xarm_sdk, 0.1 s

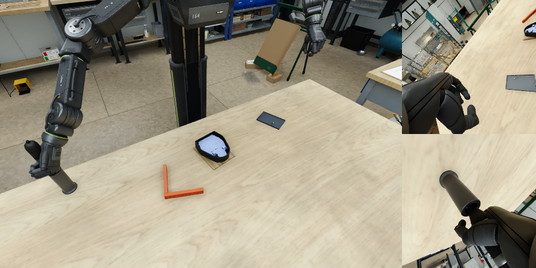R 402 -780 128, -6 -95 -29, 78 14 -61, 0, tips 38 49 87, 17 30 60, 4 31 59, -9 36 49, -17 32 46. L 429 310 262, 1 0 -100, -94 34 -1, 5, tips 14 -27 90, 15 -52 91, 6 -37 62, -8 -34 55, -18 -33 50. Base. Camera 947 -495 617, -63 34 -70, 49 87 -1
right.set_servo_cartesian([402.3, -779.6, 128.1, -115.7, 47.4, 156.9])
right.set_gripper_position(0)
right.move_thumb(37.9, 49.2, 87.3)
right.move_index(16.7, 30.5, 60.2)
right.move_middle(4.5, 31.5, 59.0)
right.move_ring(-8.8, 36.1, 49.3)
right.move_little(-17.4, 32.2, 45.9)
left.set_servo_cartesian([429.3, 310.4, 262.3, -179.6, 0.0, -109.8])
left.set_gripper_position(51)
left.move_thumb(14.2, -27.0, 90.5)
left.move_index(15.2, -52.2, 91.2)
left.move_middle(5.5, -36.7, 62.3)
left.move_ring(-8.1, -33.8, 55.5)
left.move_little(-18.0, -32.9, 50.1)
base.move(0.0, 0.0, 0.0)

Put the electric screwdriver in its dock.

right.set_servo_cartesian([402.0, -778.6, 122.8, -116.0, 47.3, 156.7])
right.move_thumb(28.5, 60.8, 81.5)
right.move_index(16.8, 36.1, 42.9)
right.move_middle(6.2, 37.7, 41.4)
right.move_ring(2.9, 23.7, 43.2)
right.move_little(-15.5, 31.2, 45.8)
left.set_servo_cartesian([429.2, 310.6, 262.3, -179.5, -0.1, -109.8])
left.set_gripper_position(56)
left.move_middle(5.5, -36.4, 62.3)
left.move_ring(-8.1, -33.9, 55.2)
left.move_little(-17.8, -32.9, 50.2)
